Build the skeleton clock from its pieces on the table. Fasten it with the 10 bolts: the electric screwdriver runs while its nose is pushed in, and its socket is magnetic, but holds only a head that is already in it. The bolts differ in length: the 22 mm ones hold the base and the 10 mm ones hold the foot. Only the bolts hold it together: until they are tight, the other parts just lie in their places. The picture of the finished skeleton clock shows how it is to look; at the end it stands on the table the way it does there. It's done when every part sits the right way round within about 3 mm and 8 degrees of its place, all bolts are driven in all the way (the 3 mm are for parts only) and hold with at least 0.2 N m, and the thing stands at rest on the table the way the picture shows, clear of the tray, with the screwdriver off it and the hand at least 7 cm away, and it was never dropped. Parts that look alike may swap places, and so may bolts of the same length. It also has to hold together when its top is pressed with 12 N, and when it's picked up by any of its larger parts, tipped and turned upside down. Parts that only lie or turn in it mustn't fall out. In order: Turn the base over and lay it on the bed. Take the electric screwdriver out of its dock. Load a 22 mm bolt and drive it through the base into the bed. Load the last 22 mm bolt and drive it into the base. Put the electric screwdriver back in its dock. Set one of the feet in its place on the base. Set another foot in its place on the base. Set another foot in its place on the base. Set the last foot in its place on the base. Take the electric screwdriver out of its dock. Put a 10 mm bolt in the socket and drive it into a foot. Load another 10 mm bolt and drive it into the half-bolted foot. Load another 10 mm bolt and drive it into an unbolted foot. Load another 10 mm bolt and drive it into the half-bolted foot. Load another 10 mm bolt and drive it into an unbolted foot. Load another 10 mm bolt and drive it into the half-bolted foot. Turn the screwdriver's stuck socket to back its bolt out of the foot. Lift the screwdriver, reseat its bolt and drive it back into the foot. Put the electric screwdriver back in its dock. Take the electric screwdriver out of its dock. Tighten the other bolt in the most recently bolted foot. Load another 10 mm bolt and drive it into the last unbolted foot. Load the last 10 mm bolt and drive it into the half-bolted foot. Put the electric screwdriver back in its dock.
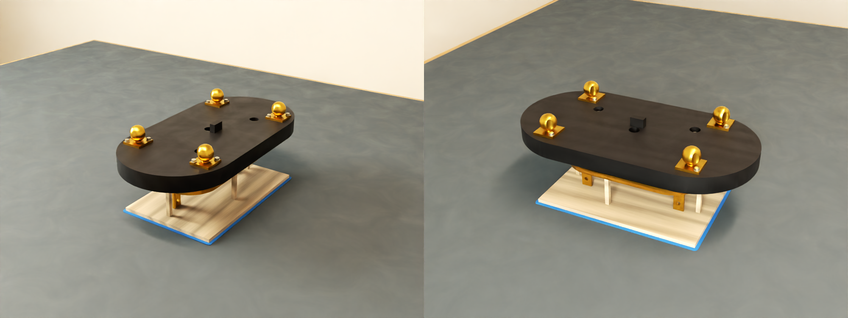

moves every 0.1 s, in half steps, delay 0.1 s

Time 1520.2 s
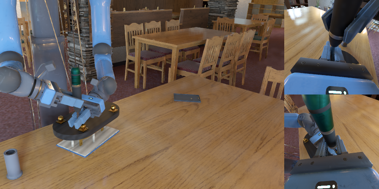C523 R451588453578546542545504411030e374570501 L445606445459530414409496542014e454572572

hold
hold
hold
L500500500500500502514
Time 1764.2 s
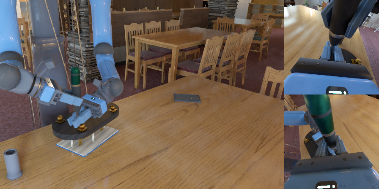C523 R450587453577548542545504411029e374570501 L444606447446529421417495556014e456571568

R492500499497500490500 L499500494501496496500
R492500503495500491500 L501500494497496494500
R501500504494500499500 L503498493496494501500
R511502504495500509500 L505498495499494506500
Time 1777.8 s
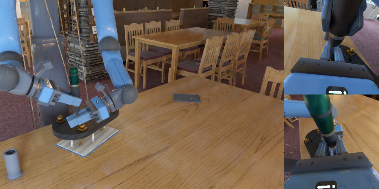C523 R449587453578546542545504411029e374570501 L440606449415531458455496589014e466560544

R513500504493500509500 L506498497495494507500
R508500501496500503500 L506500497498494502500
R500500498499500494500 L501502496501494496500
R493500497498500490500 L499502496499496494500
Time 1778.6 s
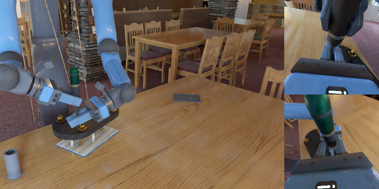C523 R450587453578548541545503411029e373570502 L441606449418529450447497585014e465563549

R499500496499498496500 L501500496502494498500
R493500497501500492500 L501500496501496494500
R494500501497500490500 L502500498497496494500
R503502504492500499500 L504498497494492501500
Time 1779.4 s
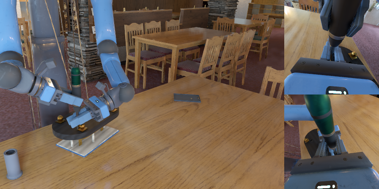C523 R450586453577548542545505411029e374569501 L441606448422528444441495580014e463565552

R494500501495500491500 L502500498497494494500
R503502504492500501500 L504500499496496501500
R511502504491500509500 L506498499497494507500
R509502503497500505500 L506500499500494502500
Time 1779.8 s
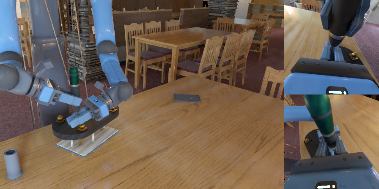C523 R450586453577548541545504411029e373570501 L442606448424528441438496578014e462567555

R500502500499500494500 L504502497501494496500
R494502501498500490500 L502502498499494494500
R494502503497500490500 L504500497497492494500
R505502505494500499500 L504498499496494501500
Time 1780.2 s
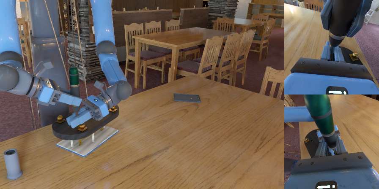C523 R449586453578546542545504411030e374570501 L442606448427531439435497576014e461567556

R513502506493500507500 L506498499497494507500
R509502503497498505500 L506498497499494504500
R500500498499498496500 L504500497501492496500
R494500501498500490500 L503500495499492492500
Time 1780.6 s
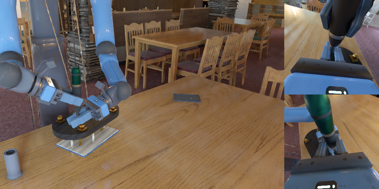C523 R450586453577549542545505411030e374569501 L442606447429528436432495573014e461568558

R494500501497500490500 L504500497499496496500
R505502503494500501500 L506498497498494502500
R511502504493498507500 L506498497497494507500
R507502503494500503500 L506498497498492502500
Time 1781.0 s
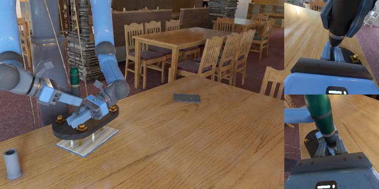C523 R450586453577548541545504411029e374570501 L442606447431529433429496571014e460569560

R500504498499500496500 L501500496501494496500
R494502499498498490500 L501500496499494494500
R492502501497498490500 L501500496497494496500
R503504504494500499500 L503500495496494501500
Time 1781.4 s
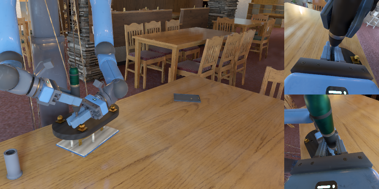C523 R450586453579546541545503411030e374570501 L442606447435530431427497568014e459569561

R511504504493500509500 L506498497497494507500
R509504503497500505500 L503500495501494504500
R500504498501498496500 L501502496504494497500
R496502499501498492500 L501502496501494494500
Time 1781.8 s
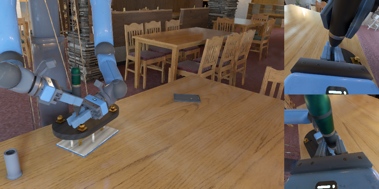C523 R450587453577548541545504411029e374570502 L443606447437529428424496564014e458570563

R496502501497500492500 L500500498499496496500
R503504504494500499500 L502500498496494501500
R509502503491500507500 L504500497495492505500
R506504499497500505500 L504502497499494504500
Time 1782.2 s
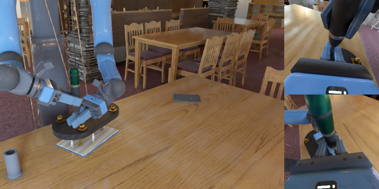C523 R450587453577548541545504411029e374570501 L443606447440529425421496561014e457571565

R499504494501500496500 L501502496504494497500
R493504497498500490500 L501504496501494494500
R492500501495500491500 L502502498497494496500
R503502504492500501500 L504502497496494503500
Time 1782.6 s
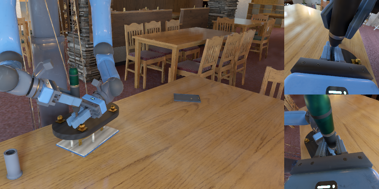C523 R449587453578546542545504411029e374569501 L443606446444531423419497558014e457571566

R511504504493500509500 L506502497497494507500
R507502503497500505500 L504502497500494502500
R500502498501500496500 L503504495504494497500
R494504499498498490500 L501504496501494494500
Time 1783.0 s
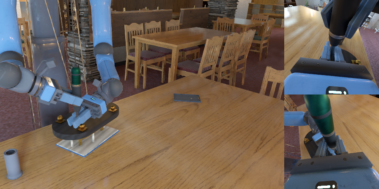C523 R450586453577549541545505411029e374570501 L443606446446529421417495555014e456571568

R494502503497500490500 L503502495499494494500
R503502506494500499500 L503500495498494500500
R513502506493498507500 L506500497497494507500
R506502501496498503500 L505500495499494504500
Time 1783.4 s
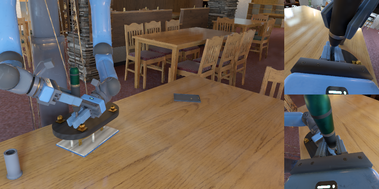C523 R450587453577548541545503411029e373570502 L444606446450529418414496551014e455572569

R497502496501500496500 L503500495502496498500
R494504499500500490500 L501500496501494494500
R492502501497500490500 L504500497499494496500
R502502502494500499500 L506500497498494502500
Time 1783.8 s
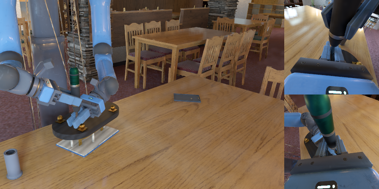C523 R450587453578546541545503411029e374570501 L444606446453530417413497548014e455572570

R509502503493500507500 L508498497497494507500
R506502501496500503500 L506500497499496504500
R499502496501500496500 L504500497502494498500
R495502497501498492500 L503500495501492496500
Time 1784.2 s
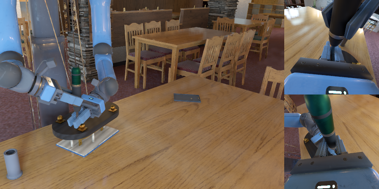C523 R450586453577549541545505411029e374570501 L444606446455529415411495546014e455572571

R496500499499500492500 L503500495500494498500
R500502500497500496500
R504502499498500500500 L504500497500498502500
hold
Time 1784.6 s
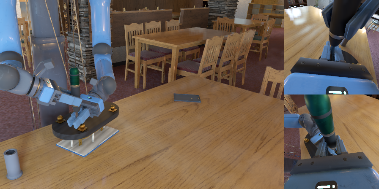C523 R450586453577547542545505411029e374569501 L444606446458530414410496543014e454572572

R502502500 L504502497500498500500
hold
hold
hold
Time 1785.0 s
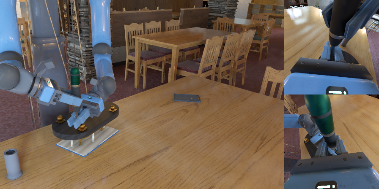C523 R450586453577548542545505411029e374569501 L444606446458530414410496542014e454572572

hold
hold
hold
hold
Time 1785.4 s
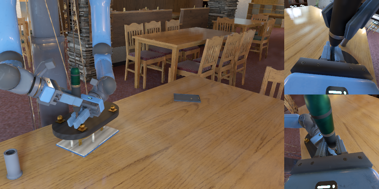C523 R450586453577548542546505411030e374569501 L444606446458530414410495543014e454572572

hold
hold
hold
hold
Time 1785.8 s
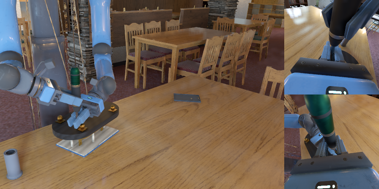C523 R450586453577548542545505411030e374569501 L444606446458530414410495542014e454573572

hold
hold
hold
hold
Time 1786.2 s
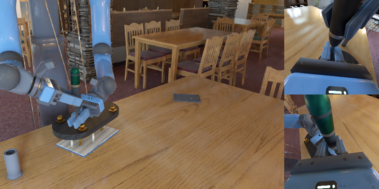C523 R450586453577548542545505411030e374569501 L444606446458530414410495543014e454573572

hold
hold
hold
hold
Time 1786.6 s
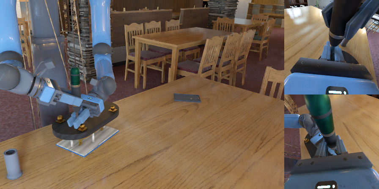C523 R450587453577548542545505411030e374569501 L444606446458530414410495542014e454572572

hold
hold
hold
hold
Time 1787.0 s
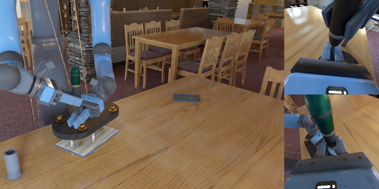C523 R450587453577548542545505411029e374569501 L444606446458530414410495542014e454573572

hold
hold
R502502498498500498515
R502502500498500498507
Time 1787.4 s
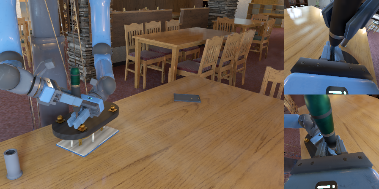C523 R450587453577548542545505411029e374569501 L444606446459530414409495542014e454573572

hold
hold
hold
hold
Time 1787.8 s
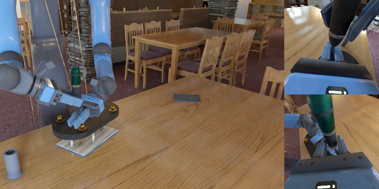C523 R450587453577548542546504411037e374569501 L444606445458530414410494542014e454573572

hold
hold
R500502498
R500504498
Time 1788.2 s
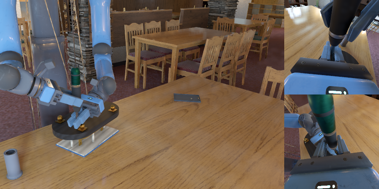C523 R450587453577547542546504411037e374569501 L444606445458530414410494542014e454572572

R500504500
R502504502
R502504502
hold
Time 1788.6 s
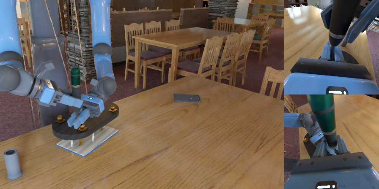C523 R450588453578547542546504411037e374569501 L444606445458530414409495542014e454572572

hold
R500502498500500502463
hold
R502500500
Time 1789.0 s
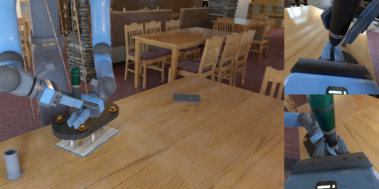C523 R450588453577548542545504411037e374569501 L444606445458530414410494542014e454572572

hold
hold
hold
hold
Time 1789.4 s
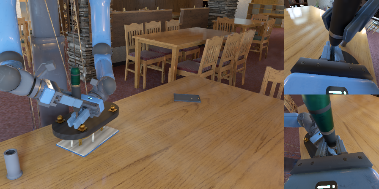C523 R450588453577549542545505411029e374569501 L444606446458530414410495542014e454573572

hold
R500498500
hold
hold
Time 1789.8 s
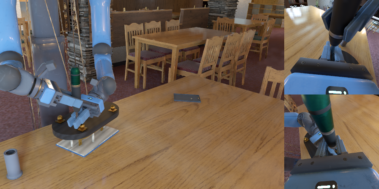C523 R450588453576549542545505411029e374569501 L444606445458530414410495542014e454573572

hold
hold
hold
hold
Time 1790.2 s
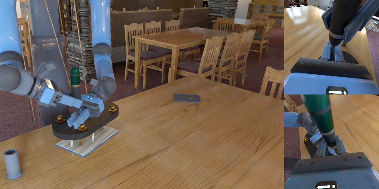C523 R450588452576549542545505411029e374569501 L444606445458530414410495543014e454573572

hold
hold
hold
hold
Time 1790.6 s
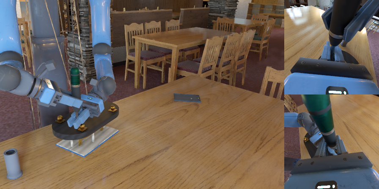C523 R450588453576549542545505411030e374569501 L444606445458530414409495542014e454573572

hold
hold
hold
hold
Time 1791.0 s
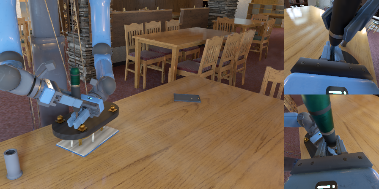C523 R450588452576549542545505411030e374569501 L444606445458530414409495542014e454573572

hold
hold
hold
R502500500
